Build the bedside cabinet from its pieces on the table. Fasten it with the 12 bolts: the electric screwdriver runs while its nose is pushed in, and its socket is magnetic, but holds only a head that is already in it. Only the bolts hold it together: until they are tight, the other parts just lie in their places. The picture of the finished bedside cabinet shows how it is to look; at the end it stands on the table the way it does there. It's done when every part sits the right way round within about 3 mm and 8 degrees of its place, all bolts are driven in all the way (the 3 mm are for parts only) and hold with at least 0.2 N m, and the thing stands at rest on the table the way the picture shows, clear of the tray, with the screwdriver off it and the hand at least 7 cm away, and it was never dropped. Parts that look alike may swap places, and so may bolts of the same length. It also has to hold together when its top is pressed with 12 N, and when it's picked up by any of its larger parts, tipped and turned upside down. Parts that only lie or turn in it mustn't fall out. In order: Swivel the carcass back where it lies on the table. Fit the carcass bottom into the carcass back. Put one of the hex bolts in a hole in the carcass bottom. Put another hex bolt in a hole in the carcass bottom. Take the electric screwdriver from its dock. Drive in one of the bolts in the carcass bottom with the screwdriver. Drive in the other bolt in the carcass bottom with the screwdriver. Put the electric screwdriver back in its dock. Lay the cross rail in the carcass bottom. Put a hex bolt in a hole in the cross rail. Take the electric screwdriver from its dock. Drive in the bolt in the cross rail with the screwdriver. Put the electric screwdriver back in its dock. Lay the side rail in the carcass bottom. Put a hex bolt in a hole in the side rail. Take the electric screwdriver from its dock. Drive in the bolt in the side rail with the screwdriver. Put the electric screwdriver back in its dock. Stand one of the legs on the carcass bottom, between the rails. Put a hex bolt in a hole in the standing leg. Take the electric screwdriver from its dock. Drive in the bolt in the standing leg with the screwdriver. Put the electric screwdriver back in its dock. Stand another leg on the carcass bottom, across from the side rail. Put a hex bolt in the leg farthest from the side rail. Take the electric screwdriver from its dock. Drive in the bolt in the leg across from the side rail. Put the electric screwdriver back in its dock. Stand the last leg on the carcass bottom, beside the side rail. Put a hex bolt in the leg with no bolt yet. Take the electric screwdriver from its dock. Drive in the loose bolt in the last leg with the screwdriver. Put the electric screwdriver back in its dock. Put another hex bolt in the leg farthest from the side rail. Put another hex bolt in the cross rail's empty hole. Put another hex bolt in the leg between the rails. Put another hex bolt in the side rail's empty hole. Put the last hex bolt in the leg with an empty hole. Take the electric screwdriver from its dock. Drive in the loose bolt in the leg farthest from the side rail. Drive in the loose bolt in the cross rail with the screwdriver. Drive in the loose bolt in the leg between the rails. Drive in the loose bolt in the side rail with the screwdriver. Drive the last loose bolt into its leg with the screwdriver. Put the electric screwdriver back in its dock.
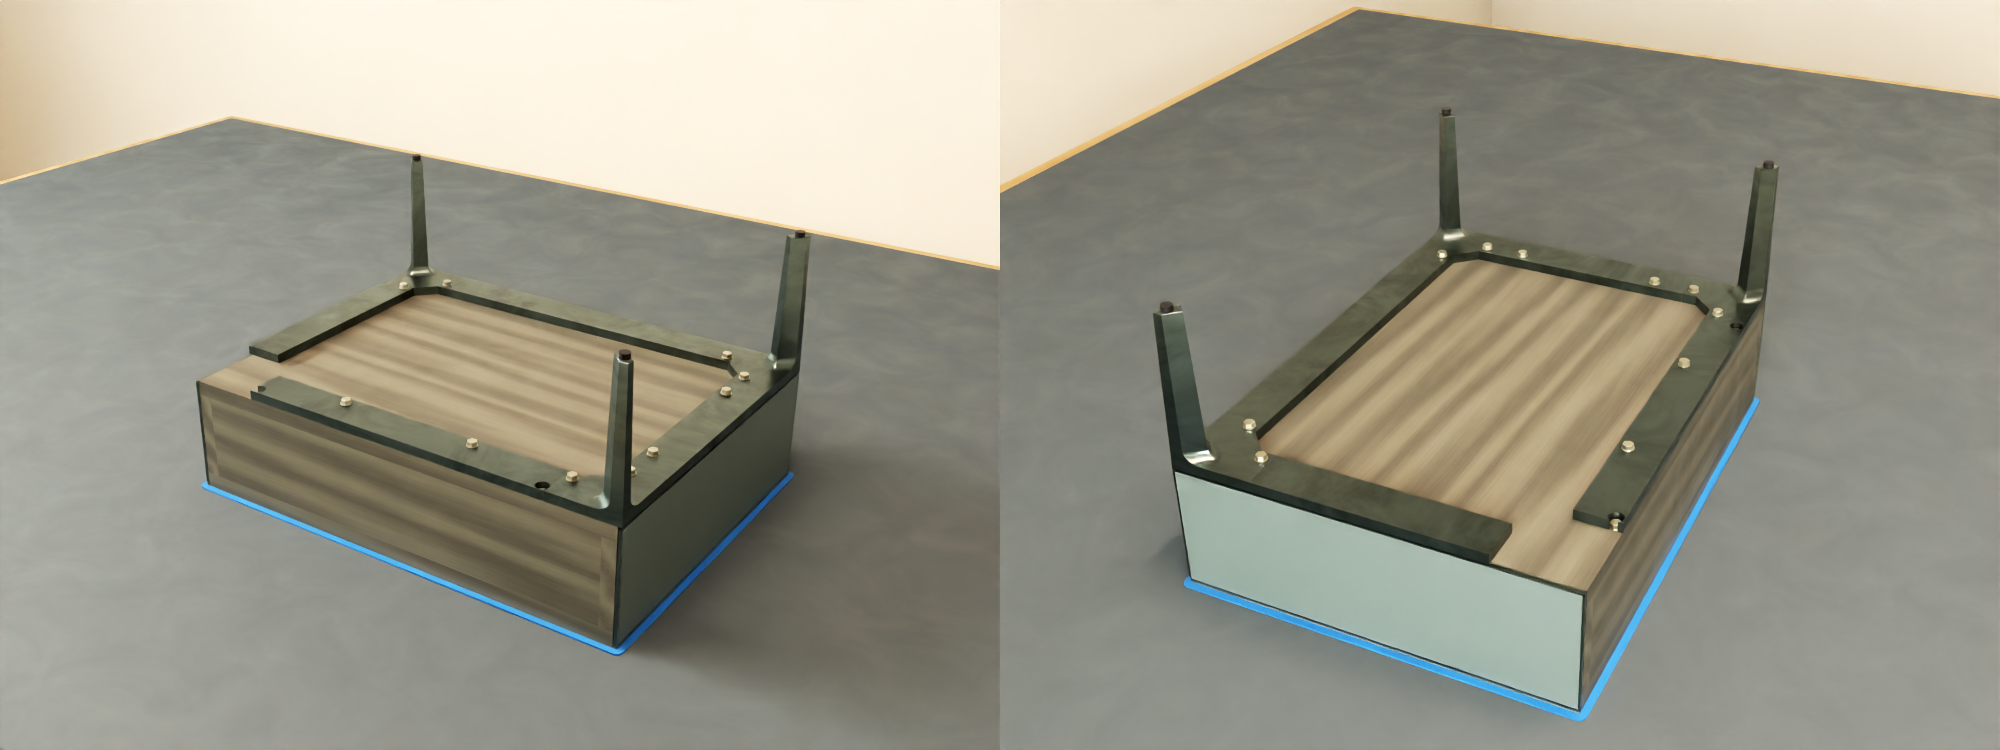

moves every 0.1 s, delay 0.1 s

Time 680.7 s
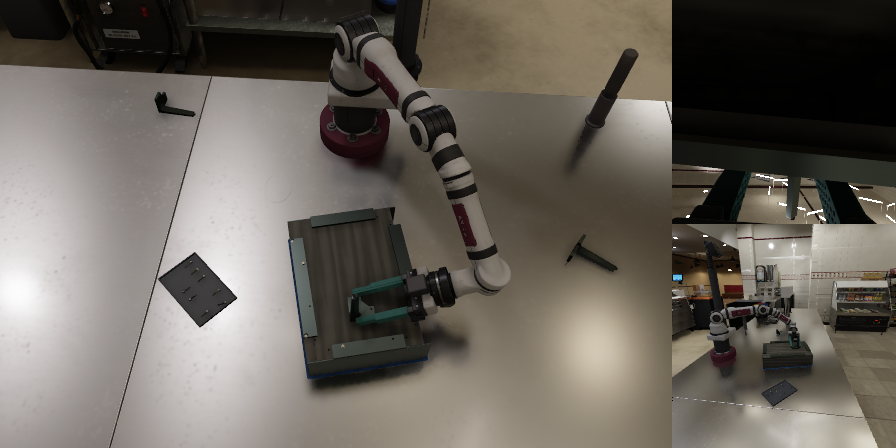C557 R510757367406533490510501401047

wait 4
R501501500500500500514
R500500499500500500511
hold
hold
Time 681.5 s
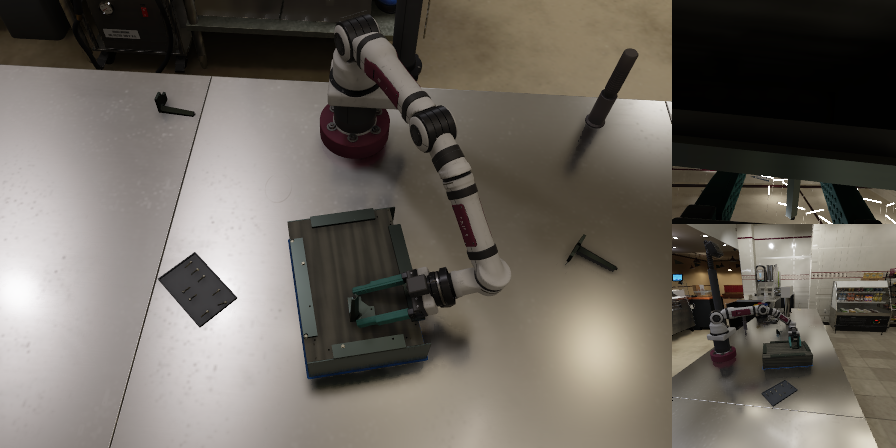C557 R510757367406533490511501401061

hold
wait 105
R501499500
R504498501
R508496502
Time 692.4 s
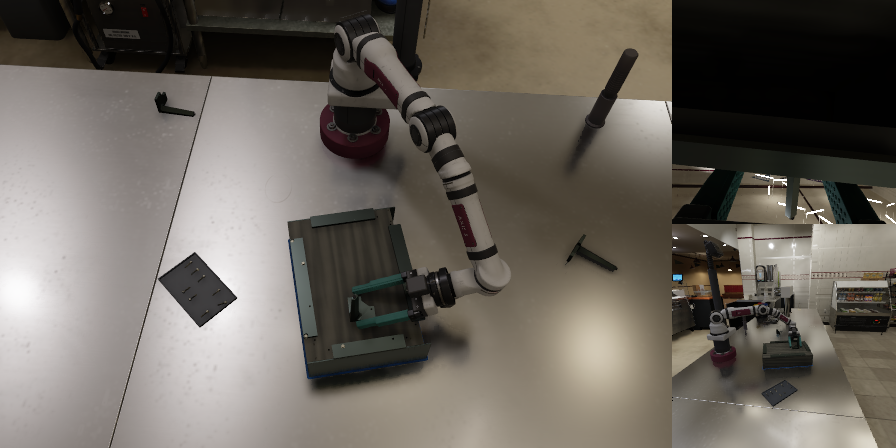C557 R510757367406533490510501401058

R512493502
R515489502
R515487504502500499500
R511486506504499498500
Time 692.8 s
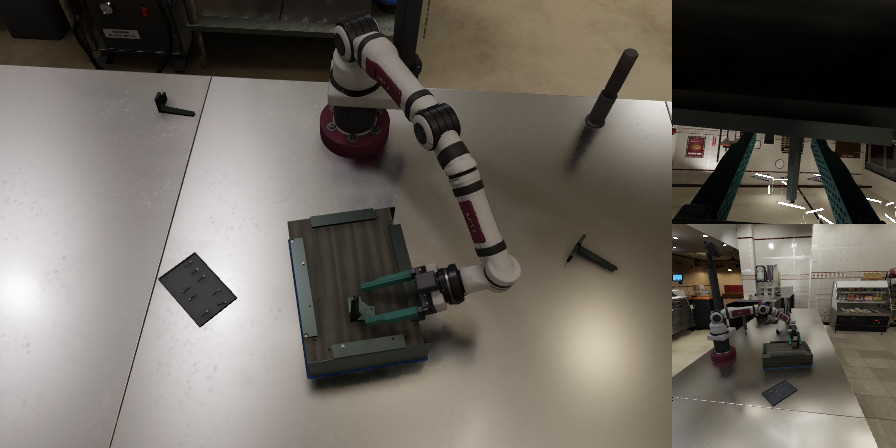C557 R515754368406533490511501401058

R506487507507498496500
R500489509510497493500
R494491511513496491500
R491493511514495489500
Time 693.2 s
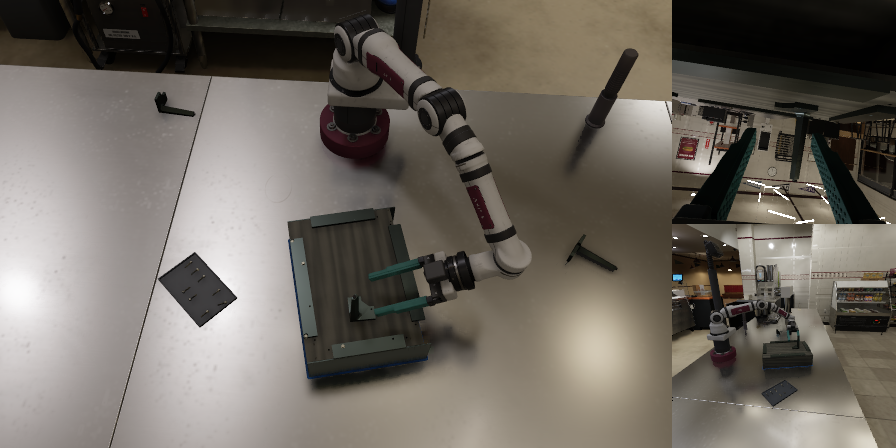C557 R517748371409541491515512402058

R491494509514494488500
R491494508513493487466
R493493507512493486500
R495492506511493486500
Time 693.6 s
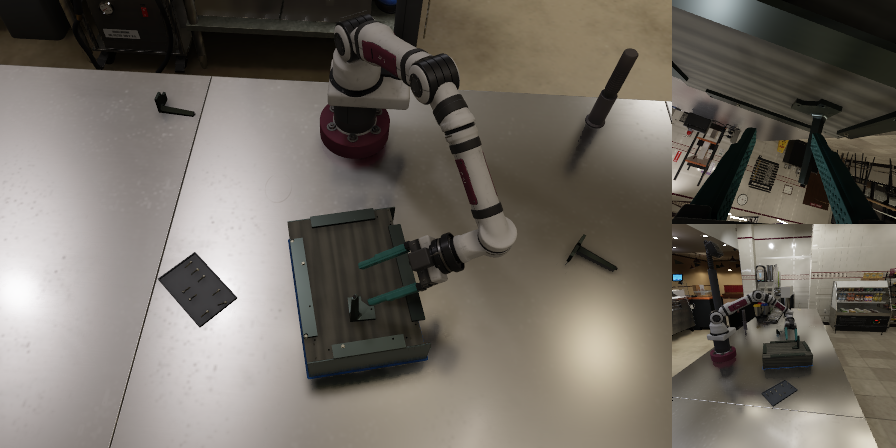C557 R514746374417556491527525407058

R496491505510492486500
R497491504508491485500
R498490502507490485500
R499489500505490485500
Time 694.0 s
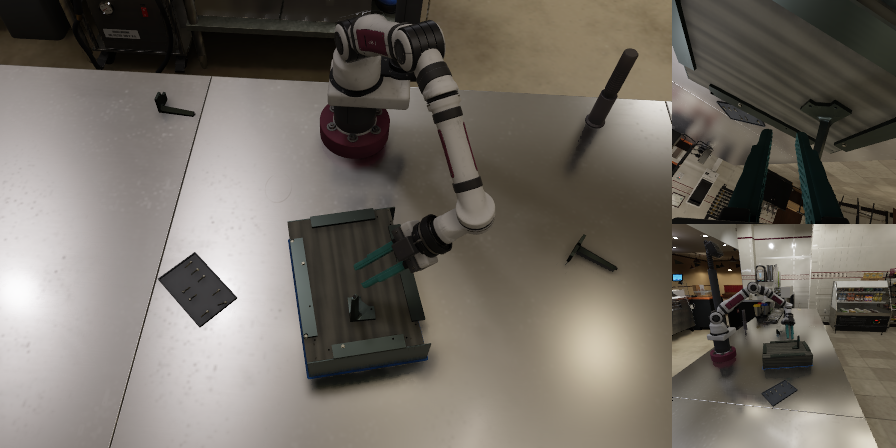C557 R512742377434575491546530417024

R501488498503490484500
R503486496502490484500
R504483492500489484500
R504483489498489485500
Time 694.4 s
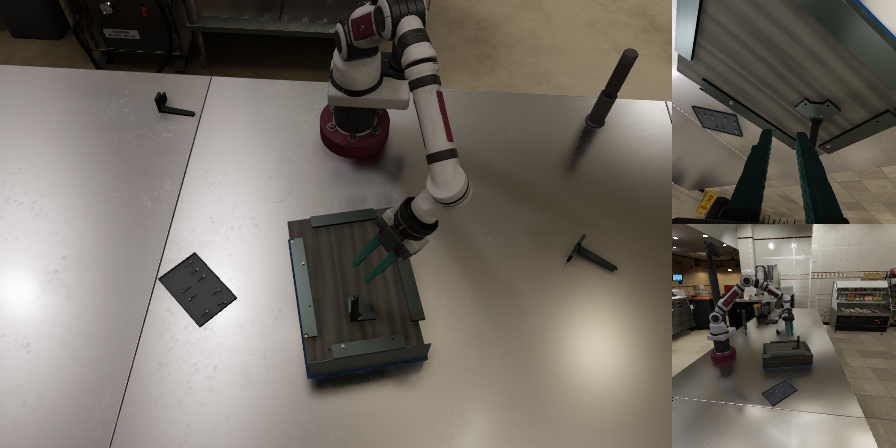C557 R512737375454588485564521426024

R503486486496490486500
R502491484495492488500
R500497485496494491500
R499502489497496495500
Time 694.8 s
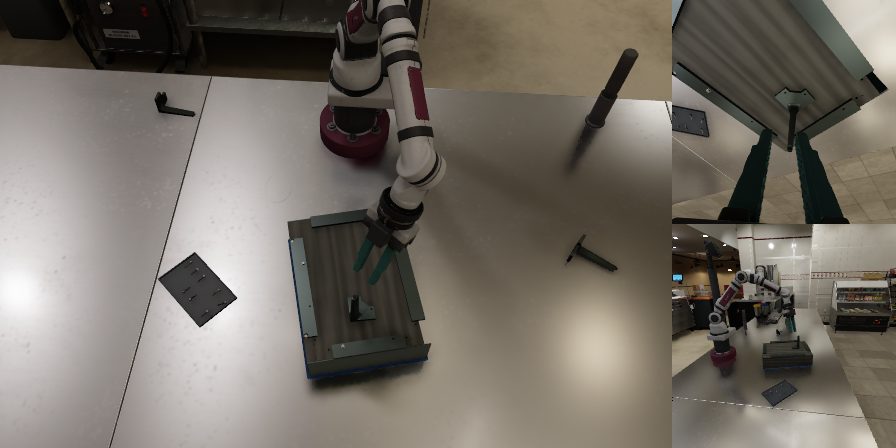C557 R514732370472593477575506434024

R498506493
R498507497499500499500
hold
hold
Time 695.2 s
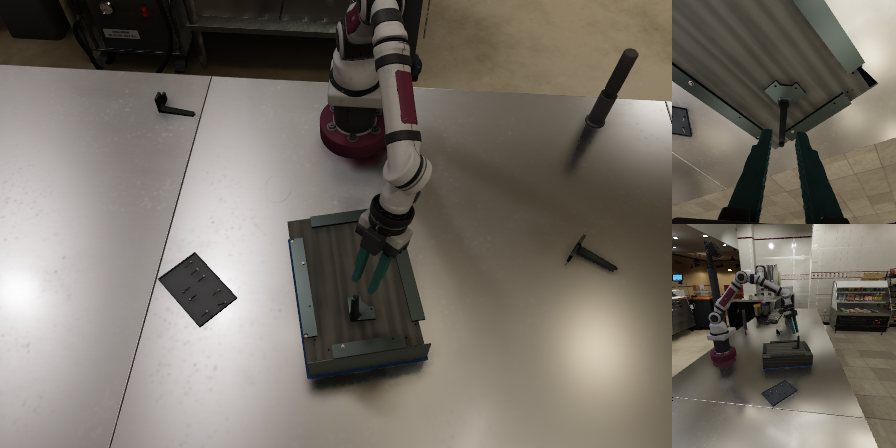C557 R513734367478594473577500437024

hold
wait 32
R500501499
R499505498
R498511497
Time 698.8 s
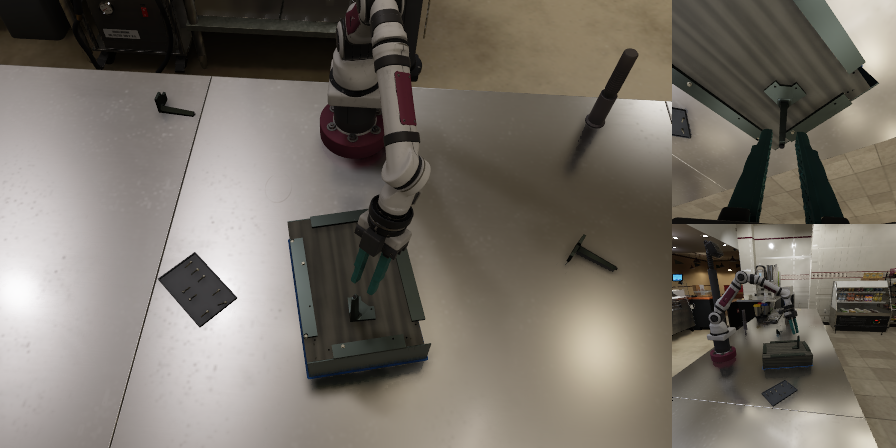C557 R513734367478594473577500437024

R495520495500499500500
R492527492
R492529491
R494527492
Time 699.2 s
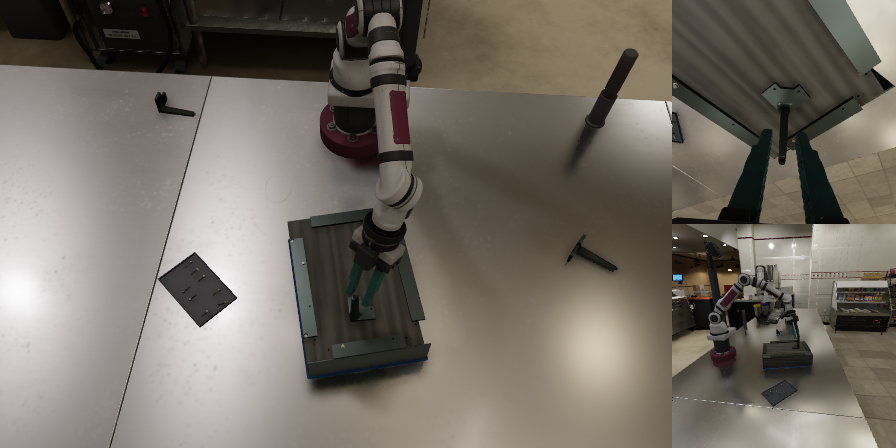C557 R510745364478594473578500437024

R496519495
R497510497
R499504499
hold
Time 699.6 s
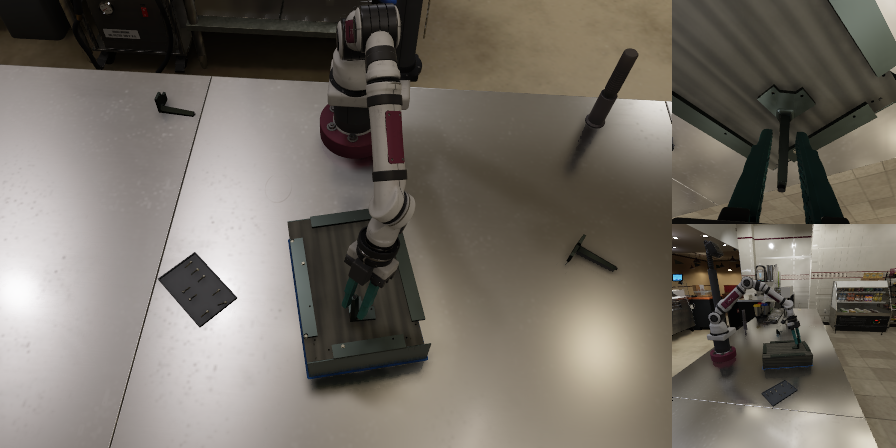C557 R509750362478594473578500437024

R500500500
hold
R500500500500500500476
hold
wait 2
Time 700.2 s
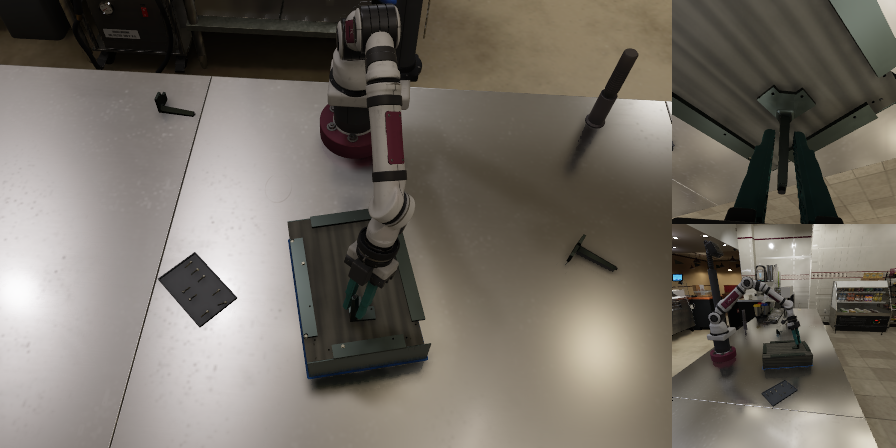C557 R509751362478594473578500437012

hold
hold
hold
hold
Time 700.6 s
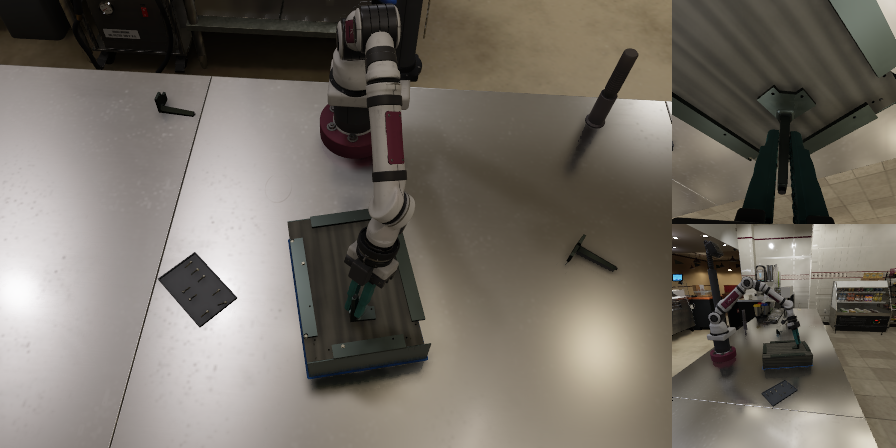C557 R509751362478594473578500437011

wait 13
R500499500
R500495500
R500491500
R501486499
R499482497
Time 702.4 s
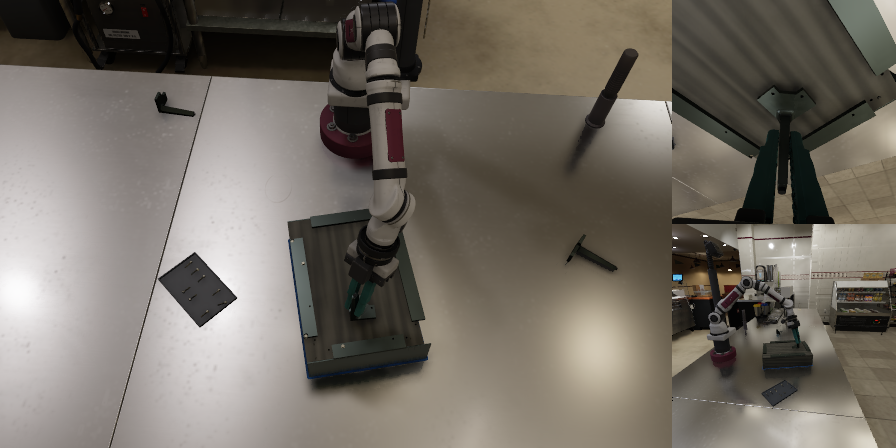C557 R509748362478594473578500437011

R495481492
R489482485500499500500
R482487477500498500500
R476494471500498501500
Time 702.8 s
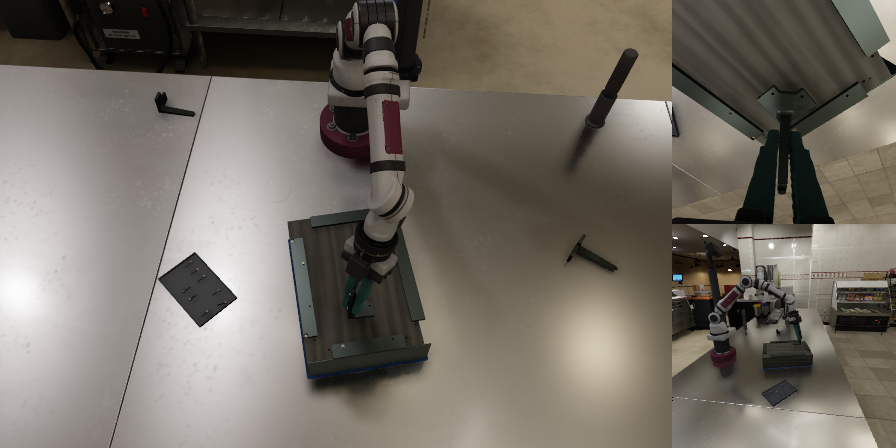C557 R507741359479594473578500438011

R470500468500498501500
R469505470499497500500
R473510475
R480513481499498500500
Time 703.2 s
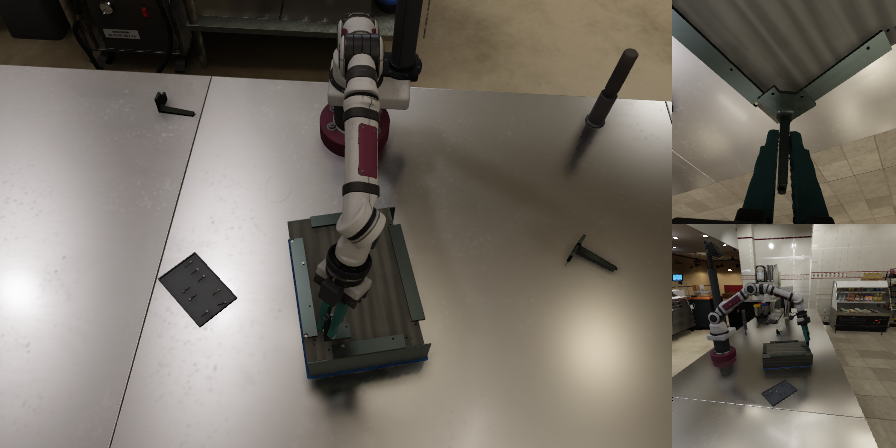C557 R494741346480594473581500441011

R488514489
R494513495
R498510498
R499506499
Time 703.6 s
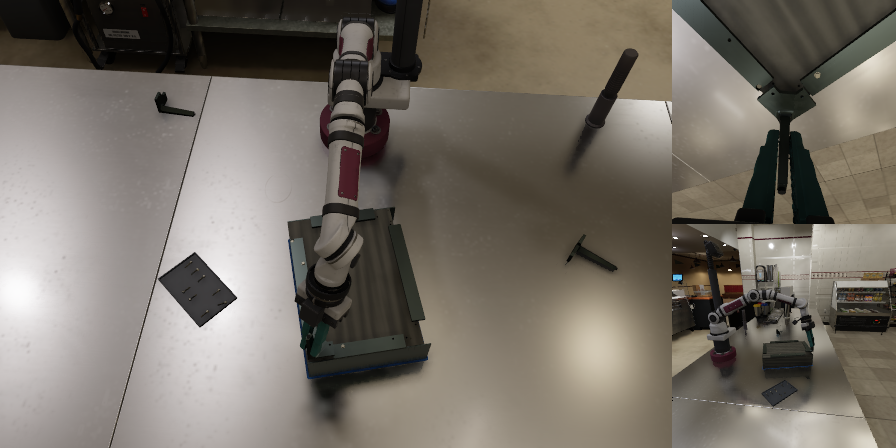C557 R490746341480594473581500442011

R500503500
hold
hold
hold
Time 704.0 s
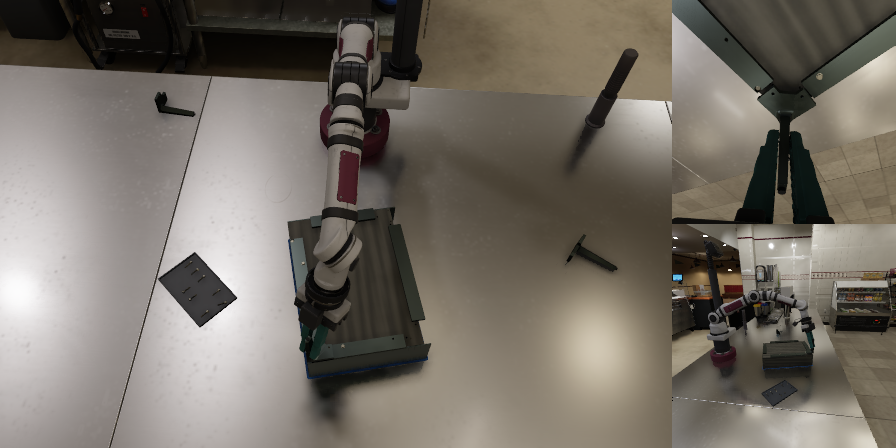C557 R489748341480594473581500442011

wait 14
R500501500
R500503500
R499505500
R499505500
R500504500
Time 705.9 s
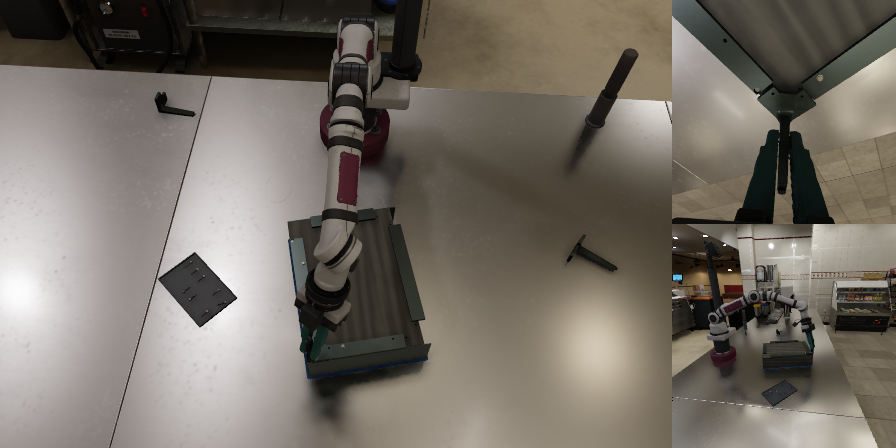C557 R489749341480594473581500442011

R500502501
R500501502
R500501501
R501502500
